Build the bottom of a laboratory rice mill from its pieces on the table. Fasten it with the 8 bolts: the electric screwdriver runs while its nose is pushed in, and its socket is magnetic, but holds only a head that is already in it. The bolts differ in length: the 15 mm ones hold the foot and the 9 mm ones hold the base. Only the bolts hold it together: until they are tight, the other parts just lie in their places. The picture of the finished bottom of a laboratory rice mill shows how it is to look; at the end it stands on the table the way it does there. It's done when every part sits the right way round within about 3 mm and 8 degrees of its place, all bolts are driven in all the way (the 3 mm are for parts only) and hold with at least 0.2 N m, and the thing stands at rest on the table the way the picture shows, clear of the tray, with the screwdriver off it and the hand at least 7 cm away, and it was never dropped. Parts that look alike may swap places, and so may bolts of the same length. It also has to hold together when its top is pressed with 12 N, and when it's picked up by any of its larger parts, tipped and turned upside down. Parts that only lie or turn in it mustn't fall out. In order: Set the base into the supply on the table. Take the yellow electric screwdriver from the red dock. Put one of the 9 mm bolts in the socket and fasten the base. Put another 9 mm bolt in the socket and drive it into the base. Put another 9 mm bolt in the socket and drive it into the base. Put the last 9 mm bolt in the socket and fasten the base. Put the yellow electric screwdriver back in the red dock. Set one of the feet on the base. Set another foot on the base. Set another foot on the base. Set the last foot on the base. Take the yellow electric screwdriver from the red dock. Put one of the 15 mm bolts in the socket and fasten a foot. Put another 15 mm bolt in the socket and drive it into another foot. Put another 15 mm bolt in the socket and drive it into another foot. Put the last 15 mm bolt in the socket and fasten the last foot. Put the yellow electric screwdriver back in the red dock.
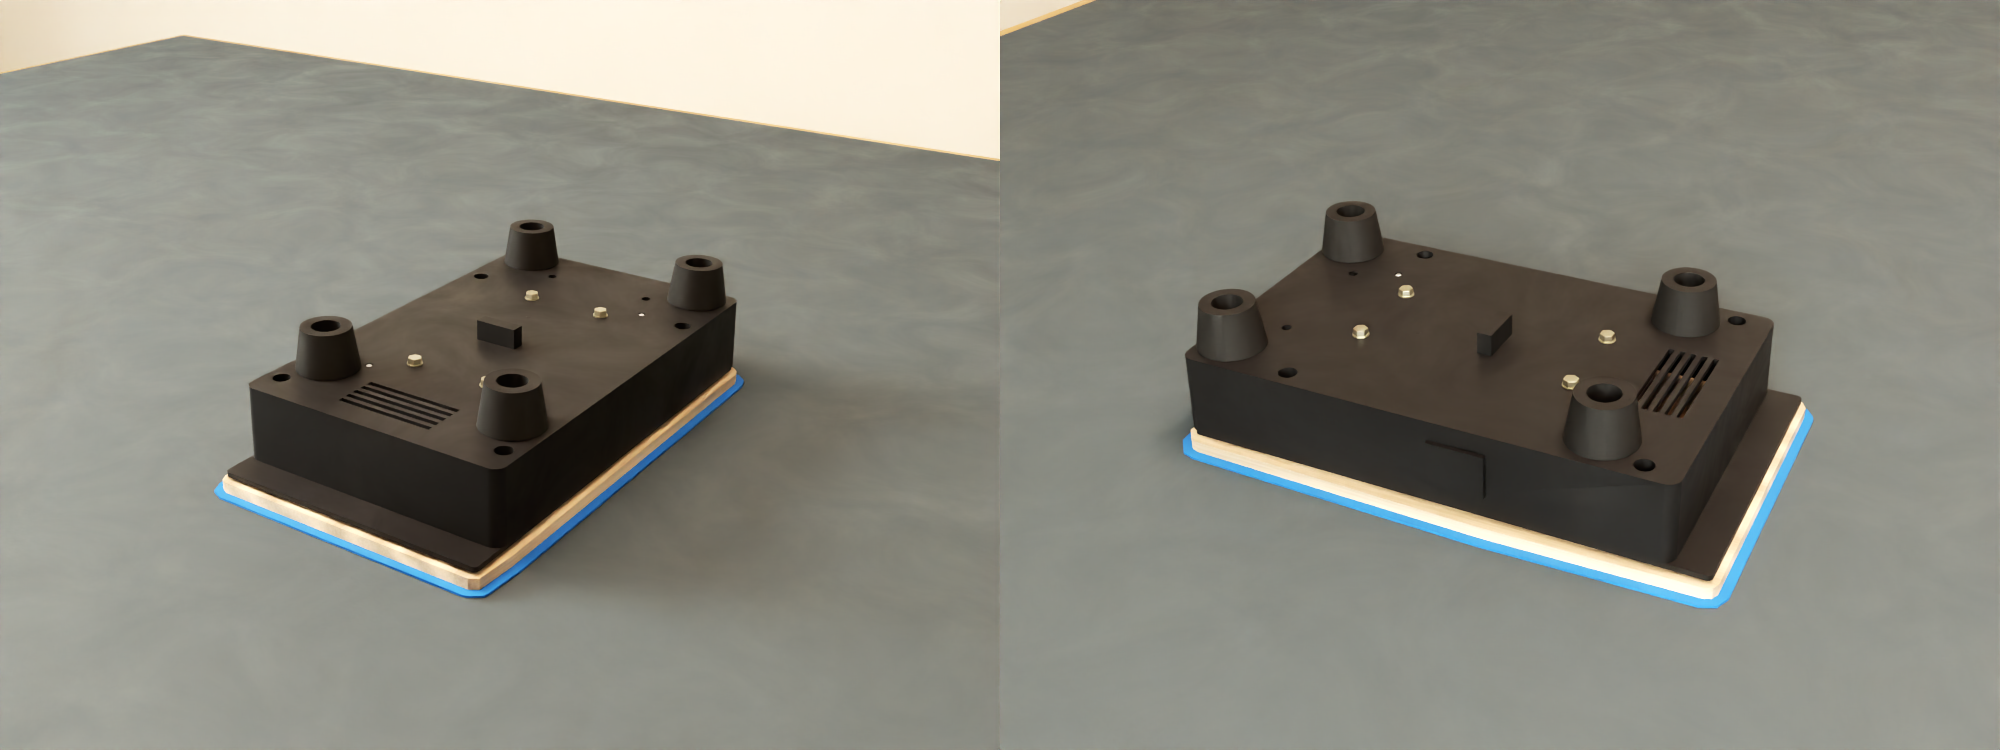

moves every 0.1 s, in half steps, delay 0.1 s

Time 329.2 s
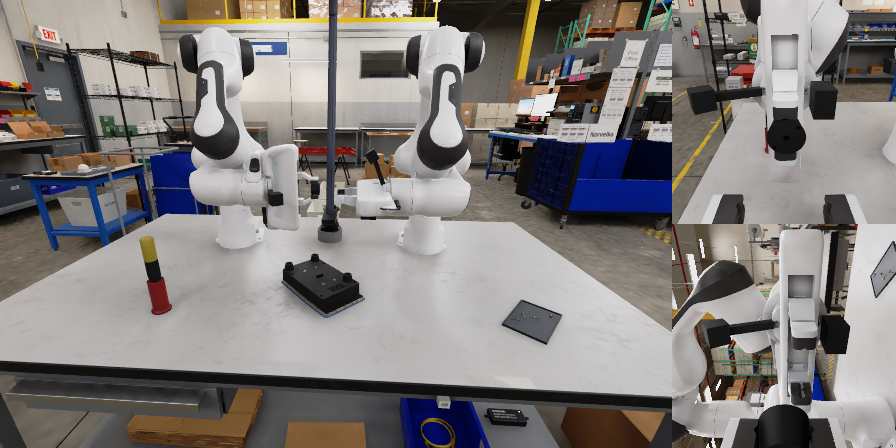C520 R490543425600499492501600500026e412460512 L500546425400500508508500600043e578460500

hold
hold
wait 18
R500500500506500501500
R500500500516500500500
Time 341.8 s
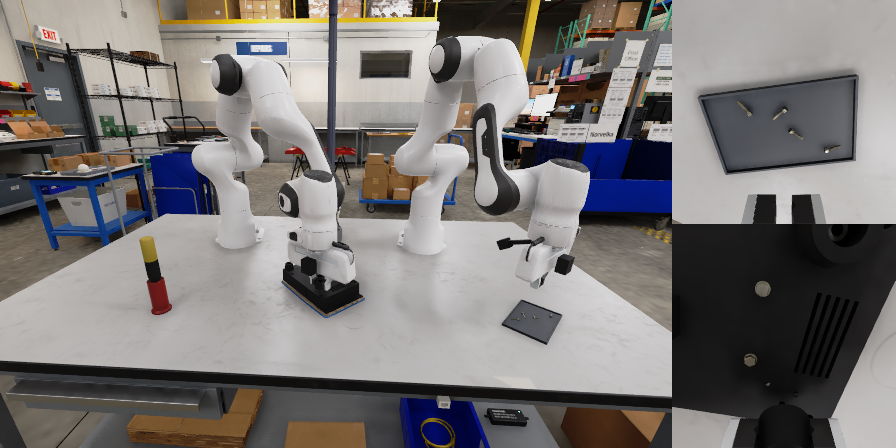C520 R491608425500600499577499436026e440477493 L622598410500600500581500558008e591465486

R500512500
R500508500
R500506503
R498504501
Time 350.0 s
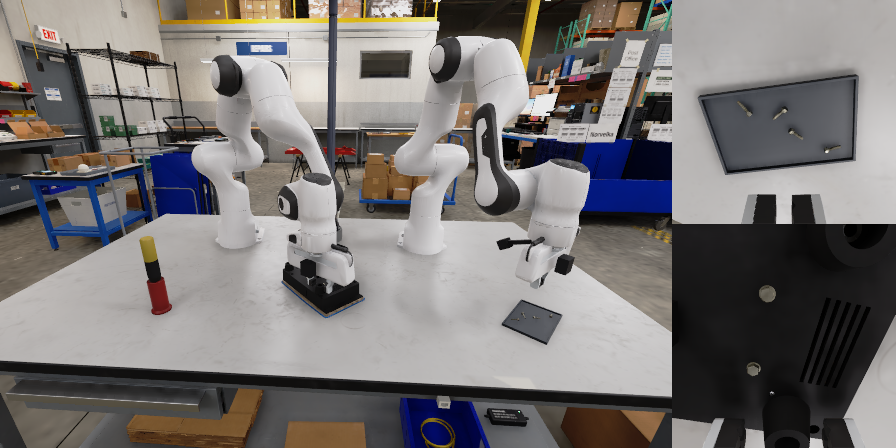C520 R490608426501600499577499436042e439477493 L622598410500600500581500558008e591465486

R463440502500514500500
R445440499500520500500
R431442498501524502500
R420448494503528500500
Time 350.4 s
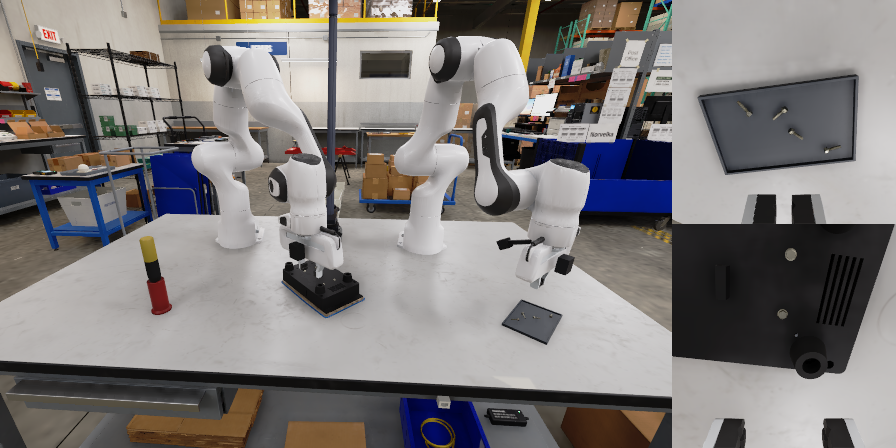C520 R483596426501600499570498429042e432470500 L622598410500600500581500558008e591465486

R414454493503530500505
R407460491501530502500
R407462494500530500497
R404466494500530500500
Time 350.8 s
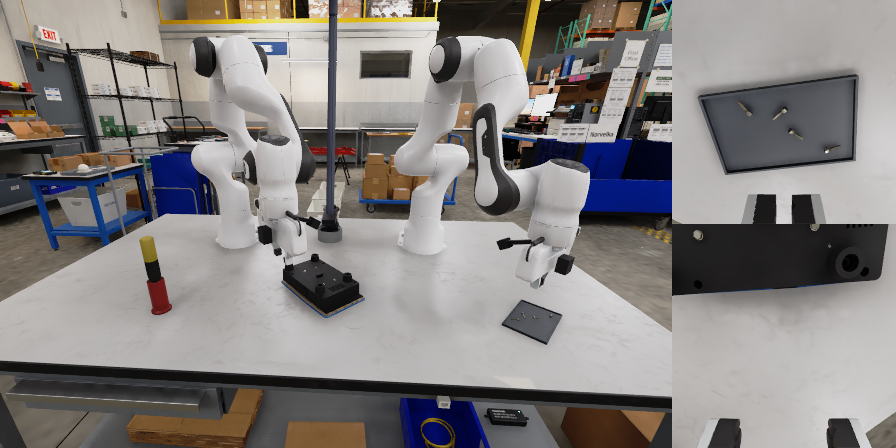C520 R465586425501600499553499415047e422463507 L622598410500600500581500558008e591465486

R403466492501530502497
R401468491501530502500
R401468491501530502500
R398468493501530502500
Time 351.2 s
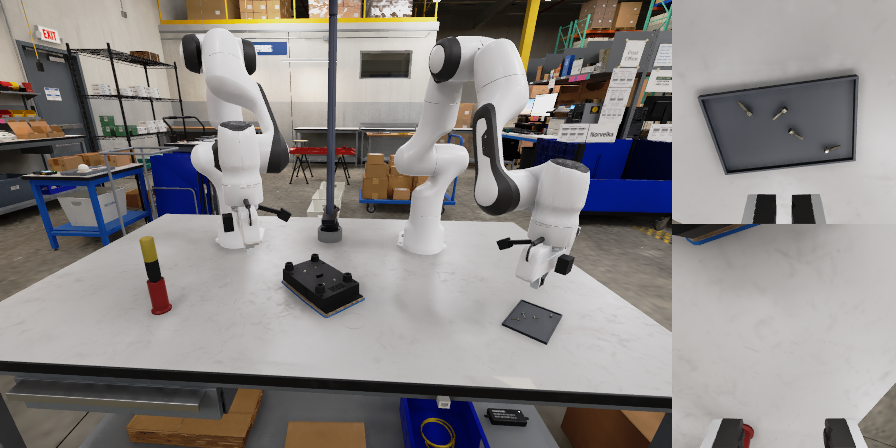C520 R444579423501600499533499406043e412460515 L622598410500600500581500558008e591465486

R397466495500530500500
R397468498500530500504
R398470499501530502500
R396472500501530502497
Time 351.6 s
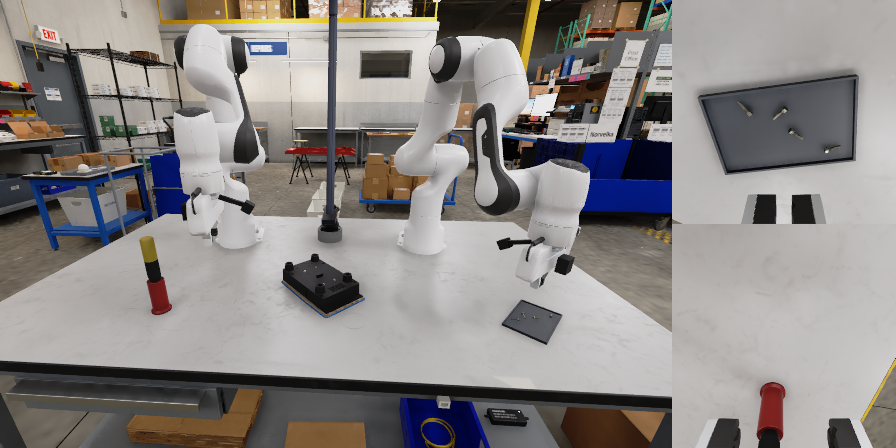C520 R423572423501600499512499401048e405458521 L622598410500600500581500558008e591465486

R396474500501528502500
R399476498500528500500
R408478496501528502500
R424482496501524502500
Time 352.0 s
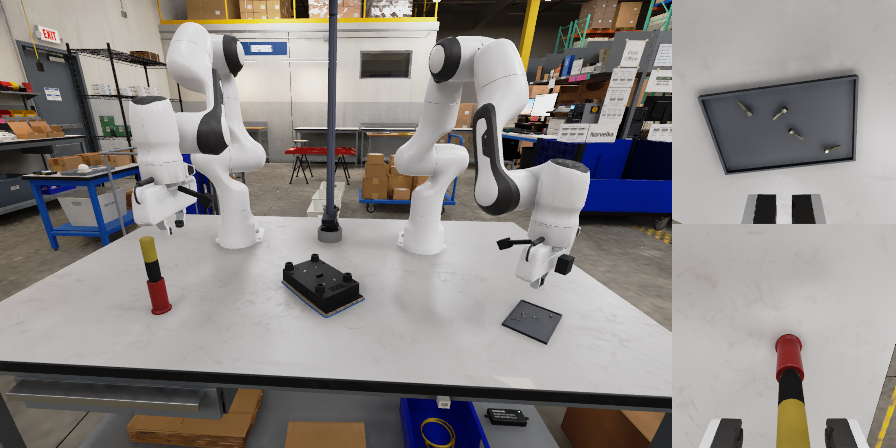C520 R401567423501600500490500400045e400457527 L622598410500600500581500558008e591465486

R442488499501518502500
R460490499498512501500e488500505
R476494499498506501500
R490498500500502500500
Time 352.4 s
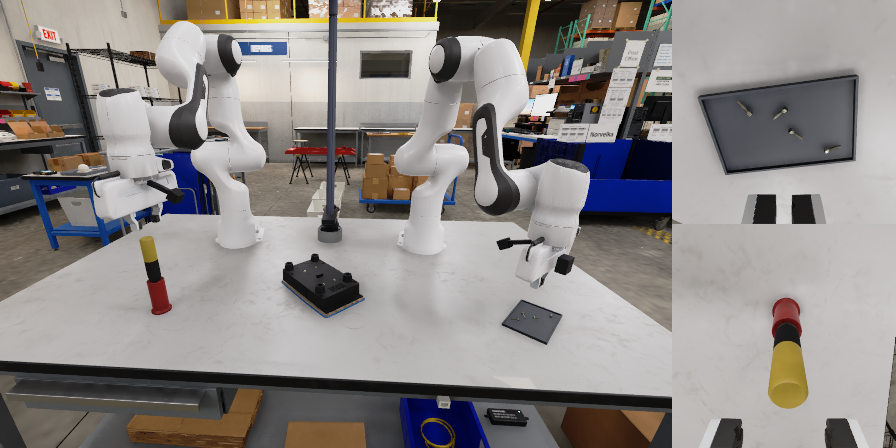C520 R388564422500600500476500403045e398458528 L622598410500600500581500558008e591465486

hold
hold
hold
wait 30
R500502500 L500504500500504500500
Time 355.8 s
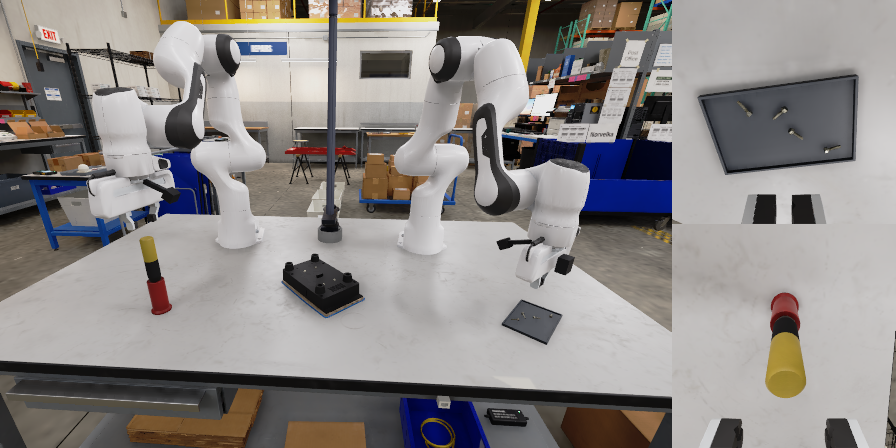C520 R386564422500600500475500403045e397458528 L622598410500600500581500558008e591465486

R500506500 L499510498500512500500
R500514500 L496520498500524500500
R500524500 L493530498500538500500
R498534501 L494542499500554500500
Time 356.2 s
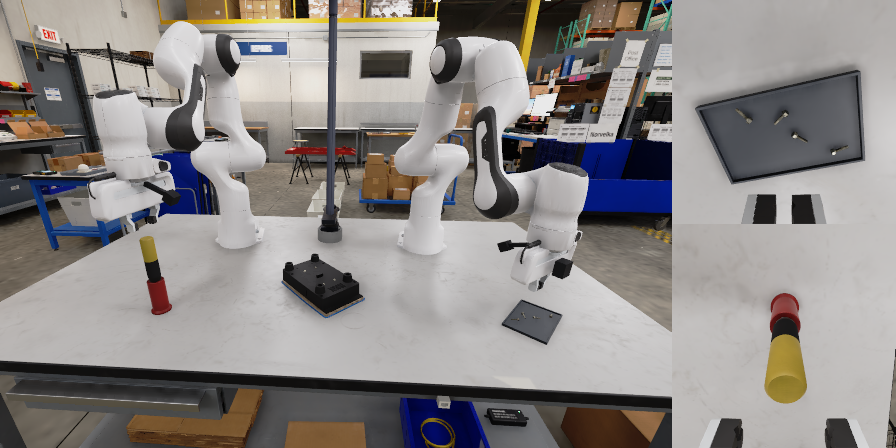C520 R386566422500600500475500403045e398458527 L621601410500600500588500547008e592466484

R498540501 L493552501500566500500
R500544500 L494552502500564500500
R501546502 L494546502500556500503
R498542501 L496534501498542501503
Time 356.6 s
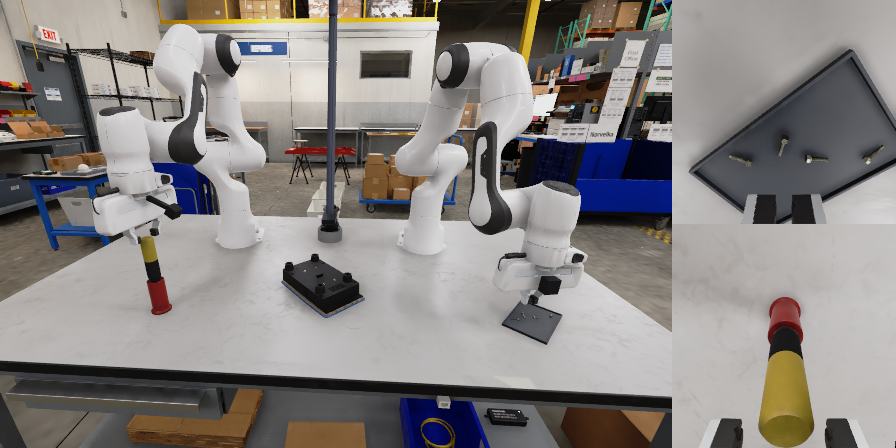C520 R386574422500600500475500403045e399458521 L620611410500600501600500504008e594470477

R498534501 L496524501498528501503
R500524500 L500512500499514498500
R502518499500500500460 L500504500500504500497
R502510499500500500460
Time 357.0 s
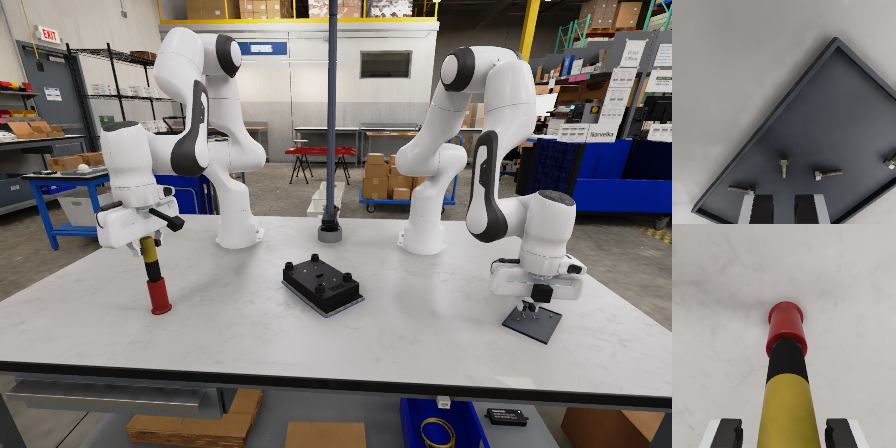C520 R386581422500600500475500403045e401459516 L620616410500600500599500485007e596473473

R501504502500500500460
R500498500500500500460
hold
hold
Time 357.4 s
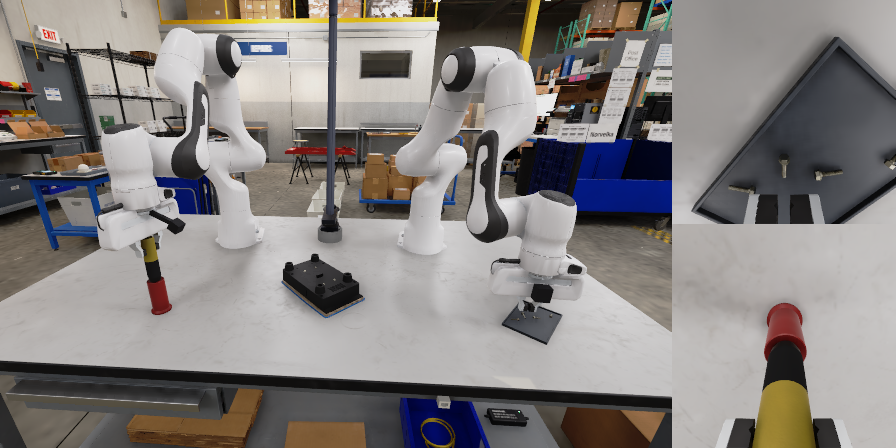C520 R386582422500600500475500403030e401459515 L620616410499600501599501486006e597473473

hold
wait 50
L500502500
L500508500
L500516500500502500500
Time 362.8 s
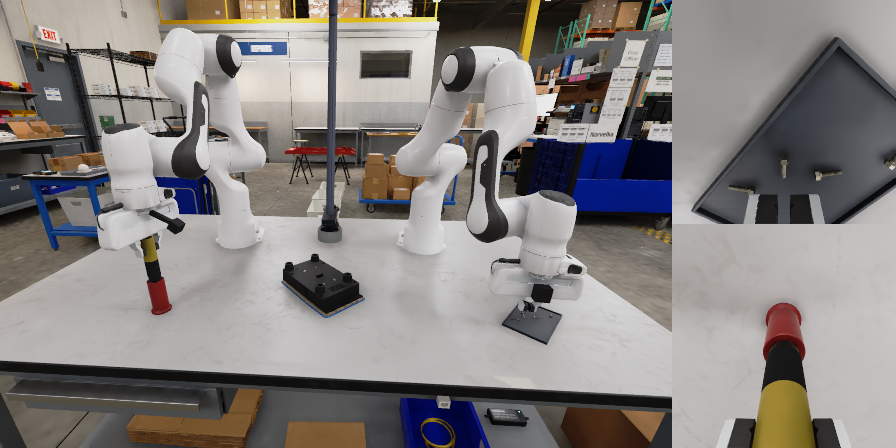C520 R386582422500600499475499403030e401459515 L620616410499600501599501486006e597473473

L500518500
L500518500
L499514498
L499512498
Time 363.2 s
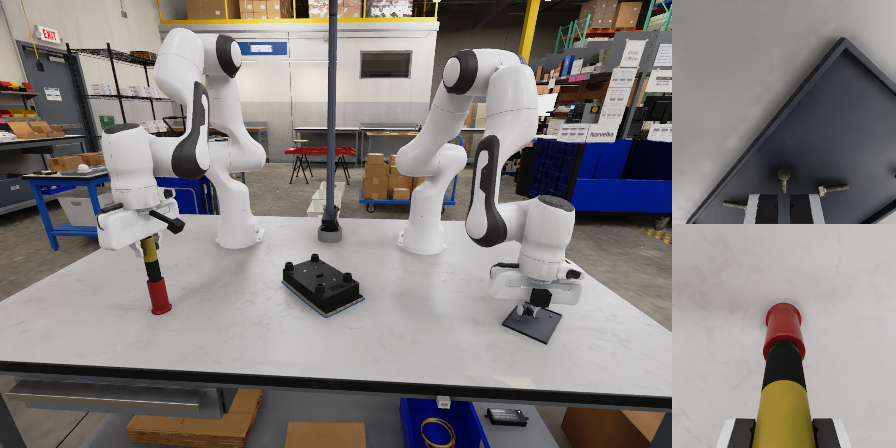C520 R386582422500600499475499403030e401459515 L620619410499600501599501485006e597475471

L500506497
L500504500
hold
L498502501
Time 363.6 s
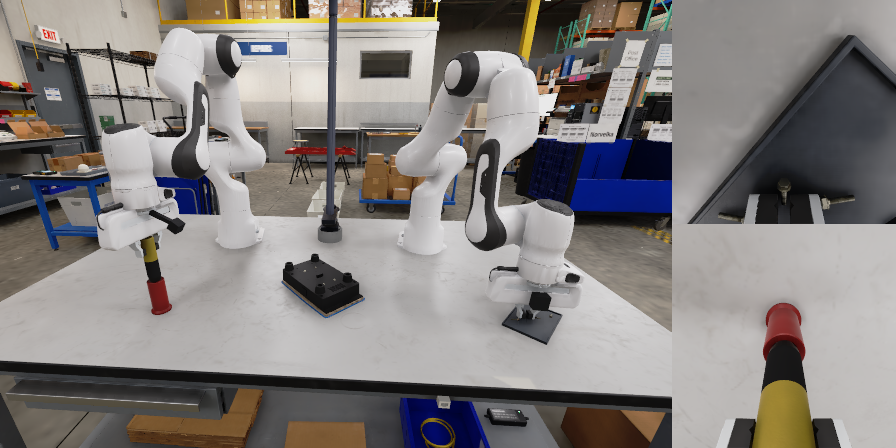C520 R386582422500600499475499403030e401459515 L619621410499600501599501485006e598477469

L500502500
L500502500
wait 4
L500500500500500500494
hold
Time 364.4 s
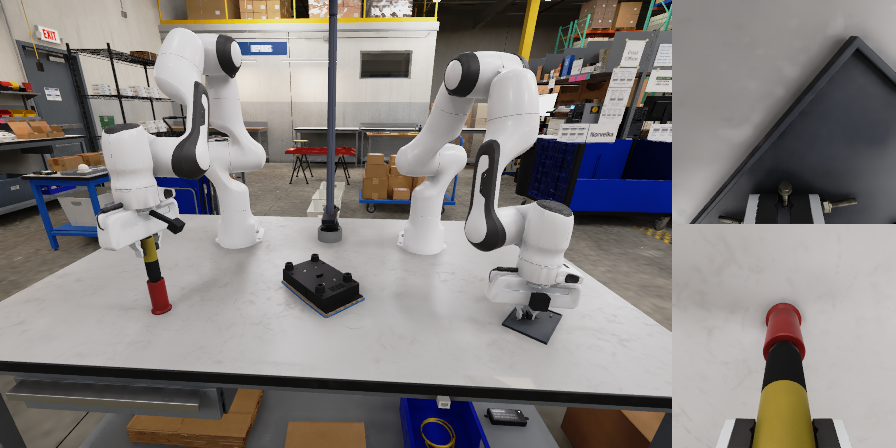C520 R386582422500600499475499403030e401459515 L619621410499600501599501485006e598477469

hold
hold
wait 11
R500494503 L500496500
R500486503 L498490501500498500500
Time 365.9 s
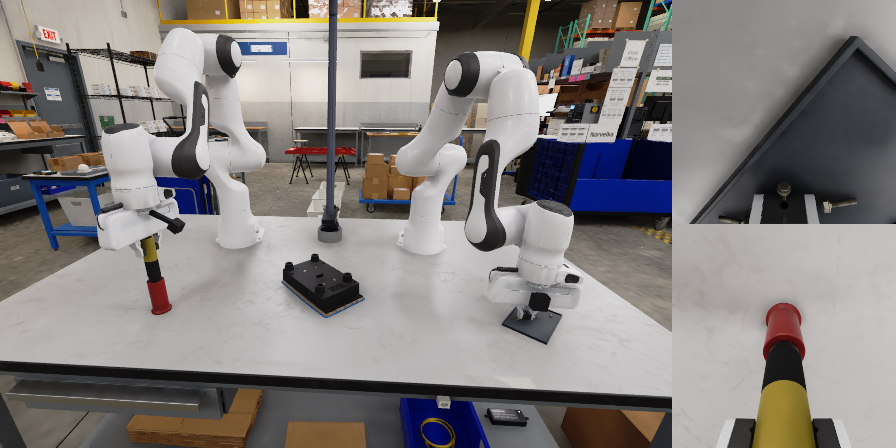C520 R386582422500600499475499403030e401459515 L619621410499600501599501485002e598477469

R500470503 L496478501499494506500
R501454502 L489464499502488512500
R502434499 L476446496503478519500
R500420497 L459432495506468526500
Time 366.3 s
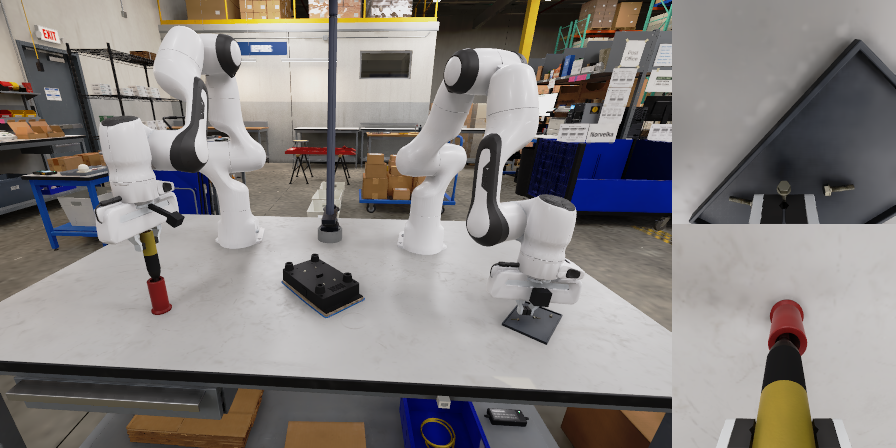C520 R386576423500600500475500403030e400459519 L618617410496600501599504490002e598474472

R499414496 L442426493511460535500
R501414494500502500500 L426426489513456541500
R512416493500506500500 L410436489519454544500
R528418493500510500500 L402448488521454545500
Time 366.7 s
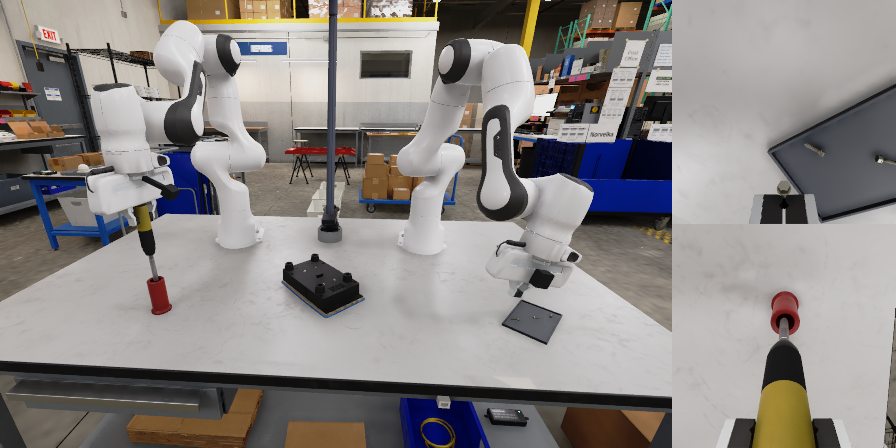C520 R386559422500600500475500403030e397457530 L607603409473596502595527518002e597467483

R546428493500514500500 L395464489527456545500
R562438490500518500500 L393474487530458545500
R579454489500520500500 L390482487534460544500
R591466487500522500500 L390484487536462543500
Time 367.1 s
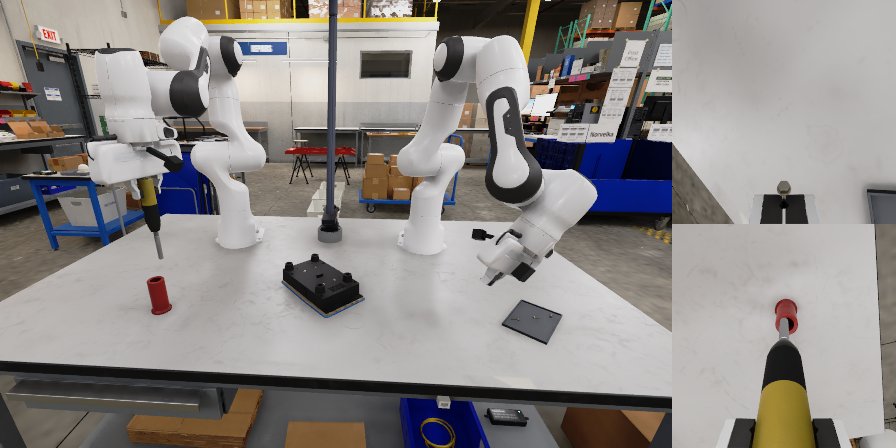C520 R395544420500600500465500406030e397457535 L585594407443582505571546553002e595466484

R599478488500524500500 L388490487539464543500
R603484490500524500500 L385494486541466544500
R605488488500524500500 L385500489544470544500
R607488484500524500500 L386502491547474544500
